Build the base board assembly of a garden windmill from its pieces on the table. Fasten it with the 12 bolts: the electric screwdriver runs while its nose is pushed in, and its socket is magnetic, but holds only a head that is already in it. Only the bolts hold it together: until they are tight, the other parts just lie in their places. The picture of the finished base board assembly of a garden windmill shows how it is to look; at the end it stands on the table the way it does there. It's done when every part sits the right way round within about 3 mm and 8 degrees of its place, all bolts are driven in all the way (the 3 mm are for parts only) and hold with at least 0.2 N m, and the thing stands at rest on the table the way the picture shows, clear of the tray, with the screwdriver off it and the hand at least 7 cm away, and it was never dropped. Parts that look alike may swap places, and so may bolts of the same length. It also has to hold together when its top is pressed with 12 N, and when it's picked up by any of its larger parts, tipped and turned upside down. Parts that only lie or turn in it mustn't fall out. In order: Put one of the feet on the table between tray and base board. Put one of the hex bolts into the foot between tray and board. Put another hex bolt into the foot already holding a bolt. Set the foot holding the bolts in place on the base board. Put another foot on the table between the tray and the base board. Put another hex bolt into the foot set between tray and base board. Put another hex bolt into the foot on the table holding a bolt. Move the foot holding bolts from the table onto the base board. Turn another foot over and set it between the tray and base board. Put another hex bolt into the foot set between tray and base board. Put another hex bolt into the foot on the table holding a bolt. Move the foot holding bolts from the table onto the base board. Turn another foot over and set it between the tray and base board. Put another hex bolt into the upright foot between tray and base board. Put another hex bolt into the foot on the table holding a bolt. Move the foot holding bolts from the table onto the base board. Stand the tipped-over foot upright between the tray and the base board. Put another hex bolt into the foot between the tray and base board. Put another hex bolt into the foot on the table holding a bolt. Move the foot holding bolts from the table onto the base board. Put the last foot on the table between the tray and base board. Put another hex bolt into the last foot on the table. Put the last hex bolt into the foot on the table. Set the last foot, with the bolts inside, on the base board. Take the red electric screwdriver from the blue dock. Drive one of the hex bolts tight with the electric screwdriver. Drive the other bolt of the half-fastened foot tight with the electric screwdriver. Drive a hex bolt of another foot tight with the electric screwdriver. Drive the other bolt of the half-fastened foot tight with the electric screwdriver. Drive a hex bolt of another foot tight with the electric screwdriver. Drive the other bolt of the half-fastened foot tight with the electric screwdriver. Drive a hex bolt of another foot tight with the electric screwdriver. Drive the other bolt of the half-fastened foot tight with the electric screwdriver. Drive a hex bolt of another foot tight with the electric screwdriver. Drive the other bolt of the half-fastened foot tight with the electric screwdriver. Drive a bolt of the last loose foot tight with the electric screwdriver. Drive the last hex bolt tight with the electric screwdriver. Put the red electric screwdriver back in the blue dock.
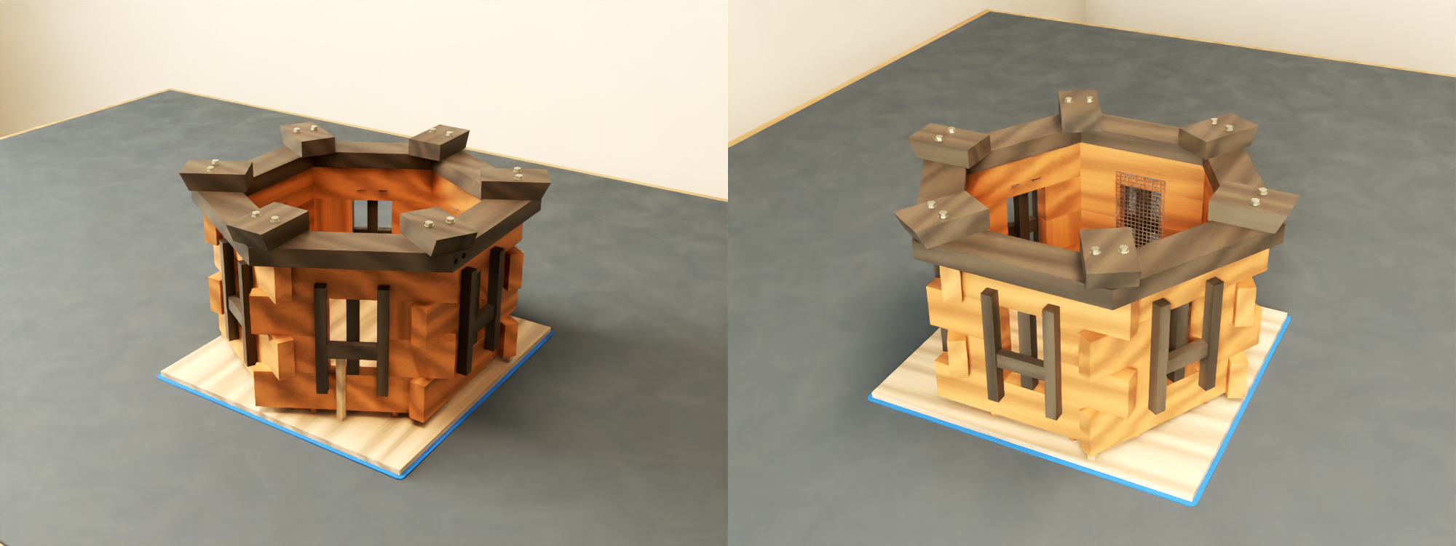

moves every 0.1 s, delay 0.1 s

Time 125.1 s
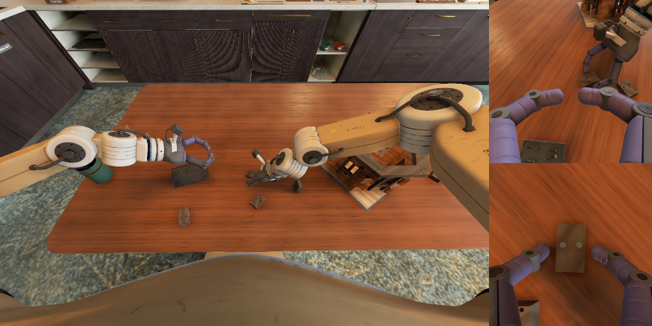C555 R511640333465586536569498573048t500468646i500532646e582547304 L475602333578552536542500409015t500516630i500485630e377563273 E500555

hold
R501499499
Rt500508500i500492500
Rt500511500i500488500
Rt500511500i500489500
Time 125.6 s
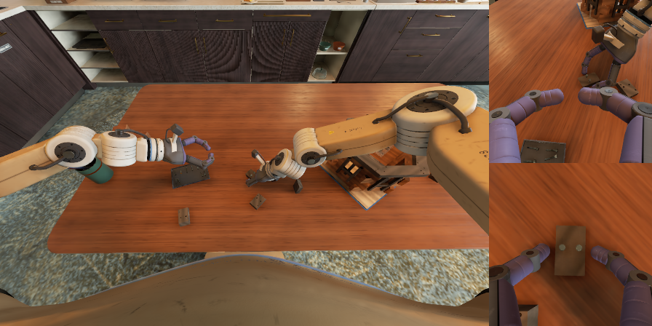C555 R510640334465586536569498573040t500472646i500528646e582547304 L475602333578552536542500409015t500516630i500485630e377563273 E500555

Rt500501500i500498500
Rt500508497i500487495
Rt500518493i500472488
Rt500526488i500463481
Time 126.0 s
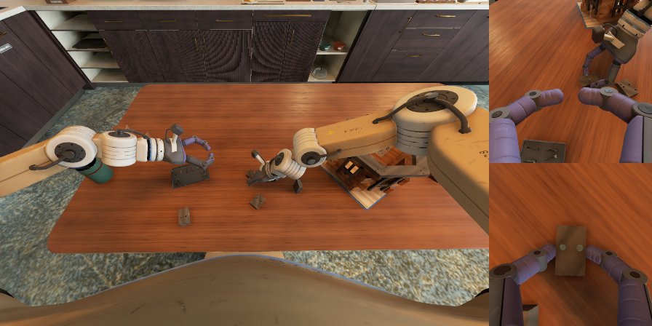C555 R510640334465586536569498573029t500477646i500522646e582547304 L475602333578552536542500409015t500516630i500485630e377563273 E500555

Ri500465483
Rt500526488i500464482
hold
Rt500525489
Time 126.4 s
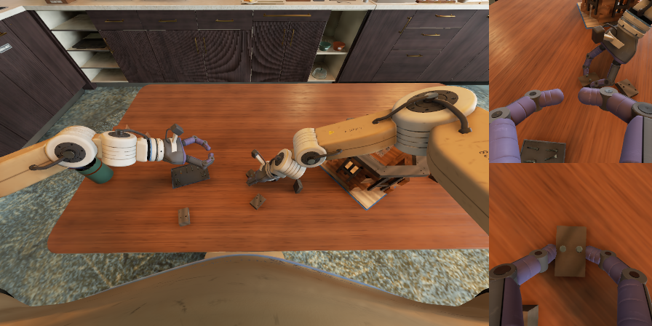C555 R510640334465586536569498573027t500478645i500522645e582547304 L475602333578552536542500409015t500516630i500485630e377563273 E500555

hold
hold
hold
hold
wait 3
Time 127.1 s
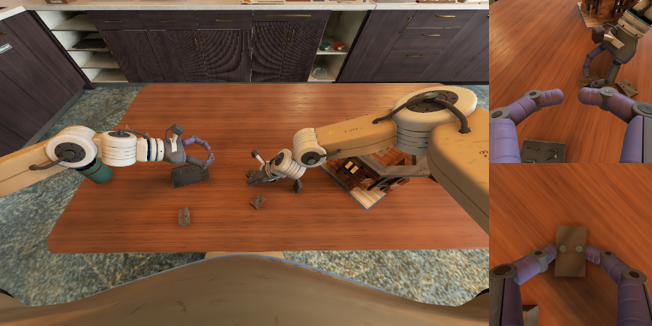C555 R510640334465586536569498573027t500478645i500522645e582547304 L475602333578552536542500409015t500516630i500485630e377563273 E500555

hold
hold
hold
hold
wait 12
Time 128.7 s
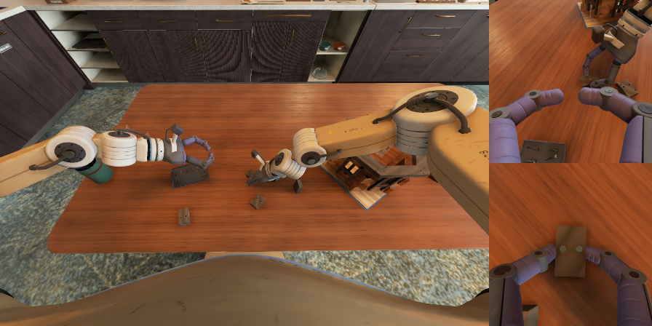C555 R510640334465586536569498573027t500478645i500522645e582547304 L475602333578552536542500409015t500516630i500485630e377563273 E500555

hold
hold
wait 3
R501494499
R501487499
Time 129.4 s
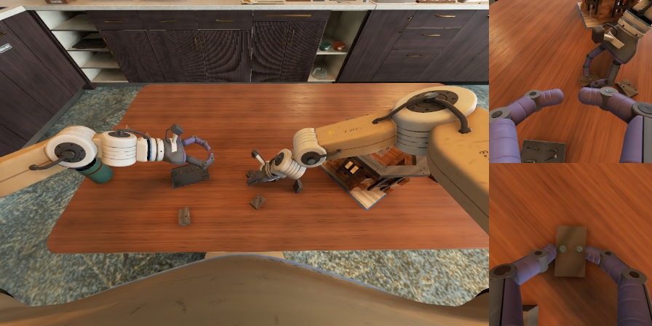C555 R510640334465586536569498573027t500478645i500522645e582547304 L475602333578552536542500409015t500516630i500485630e377563273 E500555

R502477500
R505469502
R512467505501503500500
R519470508501506499500e510475499
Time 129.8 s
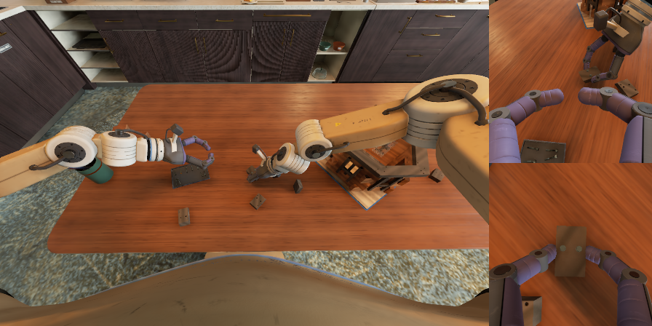C555 R512630334465586536569498573027t500478645i500522645e585539305 L475602333578552536542500409015t500516630i500485630e377563273 E500555

R524473510501508498500
R525475512501508498500
R525476513501508498500
R526477513501508498500
